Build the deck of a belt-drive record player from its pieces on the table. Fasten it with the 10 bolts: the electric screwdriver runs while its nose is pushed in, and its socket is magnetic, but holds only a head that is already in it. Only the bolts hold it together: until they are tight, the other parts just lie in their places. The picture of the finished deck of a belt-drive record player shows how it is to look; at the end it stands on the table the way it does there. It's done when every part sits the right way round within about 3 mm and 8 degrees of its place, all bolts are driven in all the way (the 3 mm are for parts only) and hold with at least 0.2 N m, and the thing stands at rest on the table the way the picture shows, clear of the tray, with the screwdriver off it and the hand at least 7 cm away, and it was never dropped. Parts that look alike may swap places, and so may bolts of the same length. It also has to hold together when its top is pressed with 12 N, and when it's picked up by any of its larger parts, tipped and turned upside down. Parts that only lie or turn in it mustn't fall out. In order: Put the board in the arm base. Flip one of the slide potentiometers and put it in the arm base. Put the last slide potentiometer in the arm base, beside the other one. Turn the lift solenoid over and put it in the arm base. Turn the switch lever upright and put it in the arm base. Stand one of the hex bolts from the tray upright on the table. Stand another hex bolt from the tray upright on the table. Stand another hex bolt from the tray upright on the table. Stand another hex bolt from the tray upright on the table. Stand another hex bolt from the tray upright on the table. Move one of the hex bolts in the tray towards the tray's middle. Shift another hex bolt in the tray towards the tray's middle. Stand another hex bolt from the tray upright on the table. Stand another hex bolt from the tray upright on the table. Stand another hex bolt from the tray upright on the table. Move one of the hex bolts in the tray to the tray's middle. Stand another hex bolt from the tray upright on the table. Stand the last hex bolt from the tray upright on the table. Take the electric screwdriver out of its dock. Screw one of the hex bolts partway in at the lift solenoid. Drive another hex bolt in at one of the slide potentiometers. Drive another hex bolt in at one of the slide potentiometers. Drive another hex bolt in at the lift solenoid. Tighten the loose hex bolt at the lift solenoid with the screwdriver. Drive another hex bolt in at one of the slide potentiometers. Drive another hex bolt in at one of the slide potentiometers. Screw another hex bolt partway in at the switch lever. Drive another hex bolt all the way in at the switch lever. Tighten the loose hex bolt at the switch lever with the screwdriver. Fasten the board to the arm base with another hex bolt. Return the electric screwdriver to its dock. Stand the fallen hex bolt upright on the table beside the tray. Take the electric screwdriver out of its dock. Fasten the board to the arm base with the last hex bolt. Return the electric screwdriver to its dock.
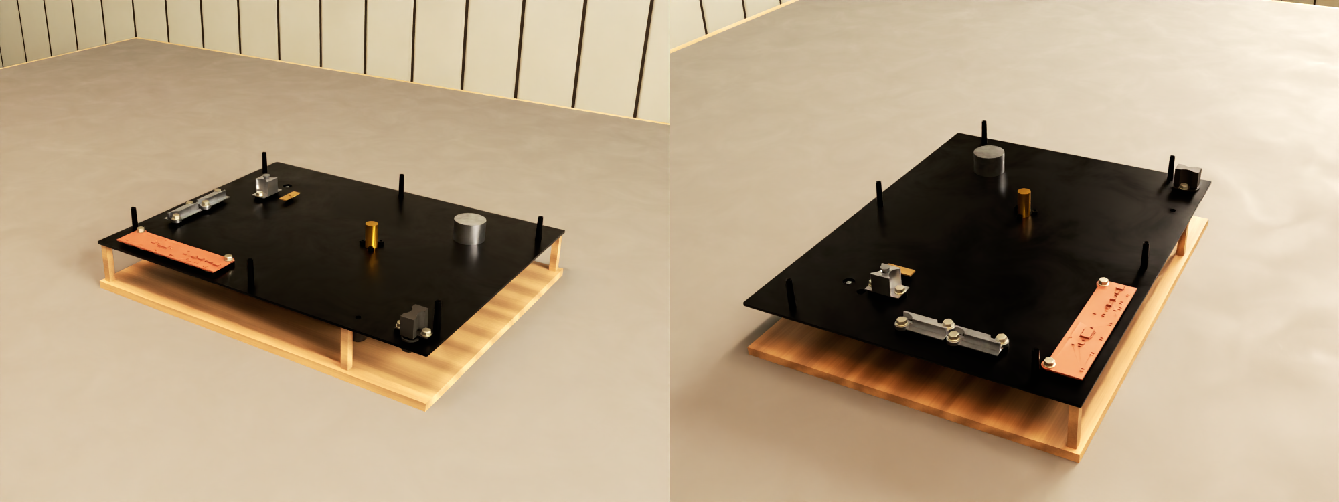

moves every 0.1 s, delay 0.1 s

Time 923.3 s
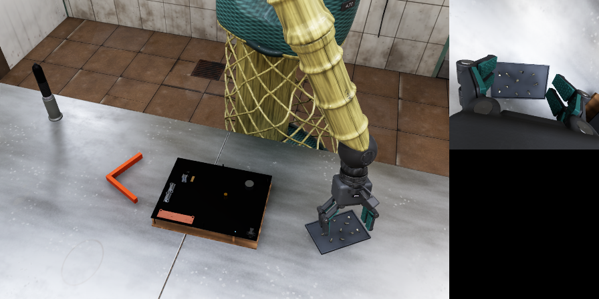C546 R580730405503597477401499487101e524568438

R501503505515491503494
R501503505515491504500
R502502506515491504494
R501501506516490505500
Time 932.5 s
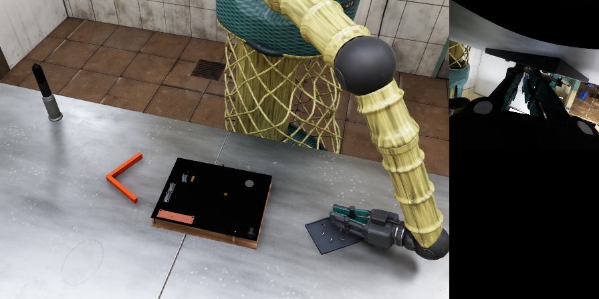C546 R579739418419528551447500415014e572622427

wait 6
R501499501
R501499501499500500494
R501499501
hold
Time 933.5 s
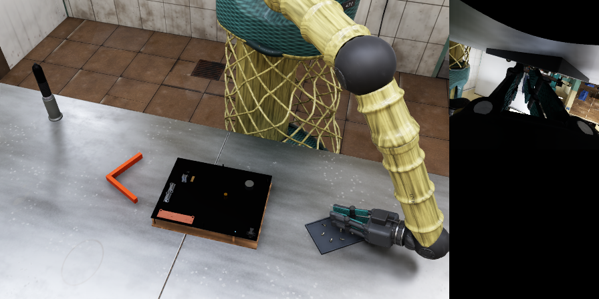C546 R579739418419529551447499415008e572622427

hold
R500499500
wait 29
R501498500
R501496500
R501493501
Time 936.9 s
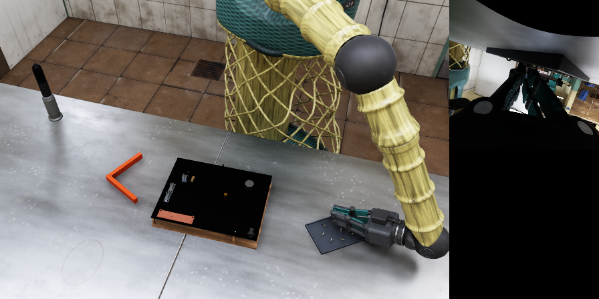C546 R580739418419529551447499415007e572621427

R500490501
R499487501499500499500
R496484501498501497500
R493482501496502494500
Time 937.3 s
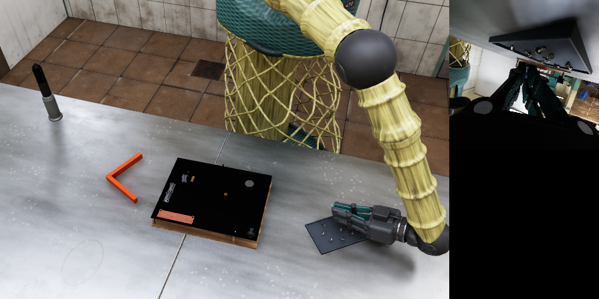C546 R579735418419530551447499415007e571617427

R489484502493504489500
R486487503491505487500e455464497
R484490503490505486500
R485493503490505485500
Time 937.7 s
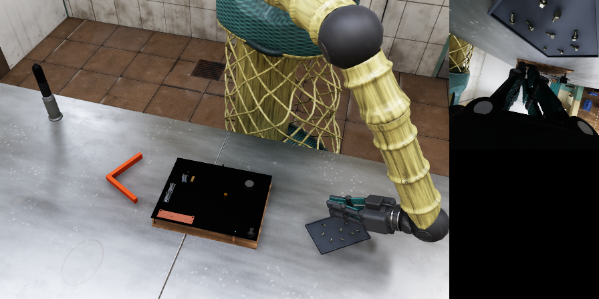C546 R575728419427545551443499418007e558604426

R485495503490505485500
R484497503489506485500
R483498502489506486500e446478506
R483499502489505486500
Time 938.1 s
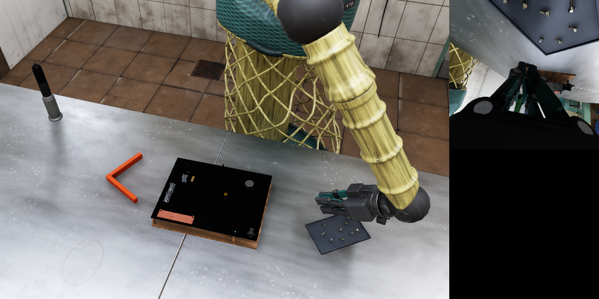C546 R568726420443567547437500423007e538591427

R484500502488505486500
R485500503488505486500
R485501503488505487500e448487513
R484502503487505487500
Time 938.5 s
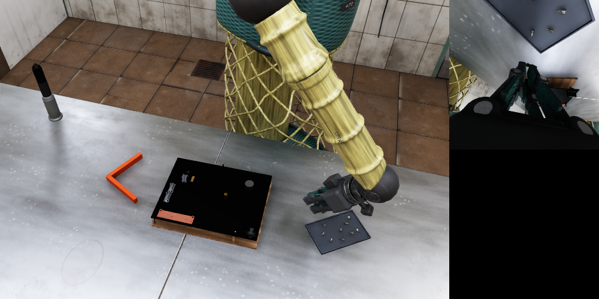C546 R561727421462585537431500428007e516583432

R484504502487505487500
R485505502487505488500
R485507502487505488500e457496516
R485509503487505488500
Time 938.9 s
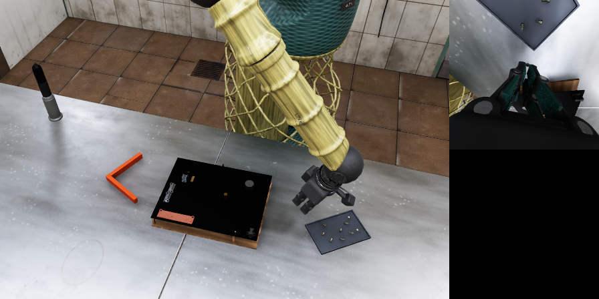C546 R554728422481596522426500433007e496579438

R484511503487505489500
R487512503488504490500e477498512
R491512502490503492500
R494512502493502495500
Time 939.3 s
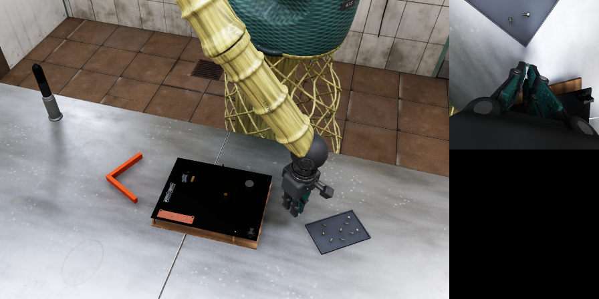C546 R548733423498600504421501438007e482578444

R496512501496502497500
R498511501
hold
R500500501499500500500
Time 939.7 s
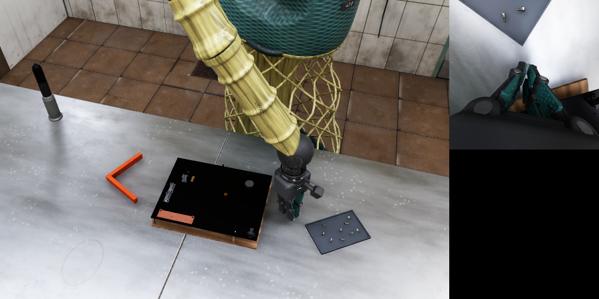C546 R546738423504600497420501440007e480580444

hold
hold
hold
hold
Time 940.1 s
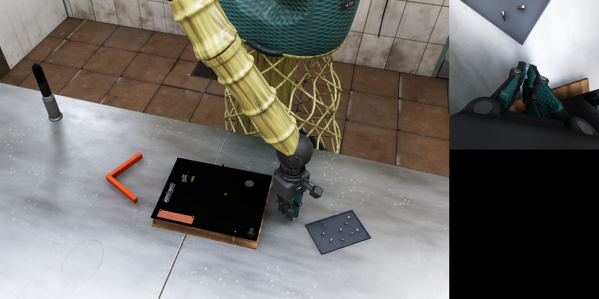C546 R546739423504600496420501440007e480580444

hold
R500500500
R500502500
R500504500e497506499
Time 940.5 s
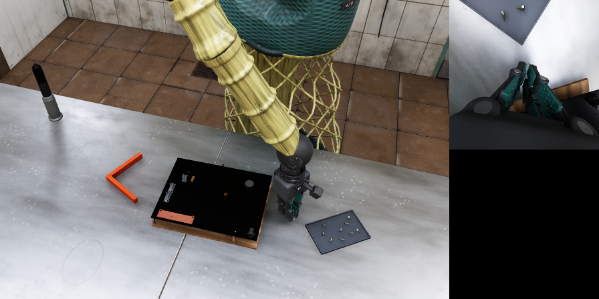C546 R546739423504600496420501440007e480580444

R500505500
R499504501
R500499501
hold
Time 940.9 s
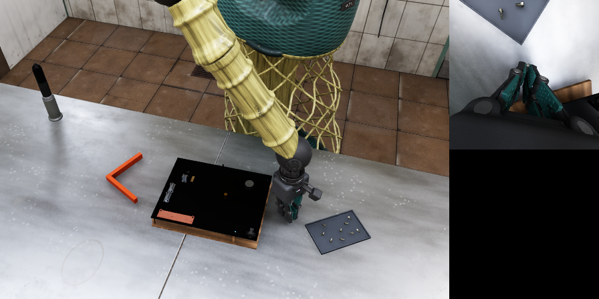C546 R546741423504600497420501440007e480582444

R501498500
hold
hold
hold
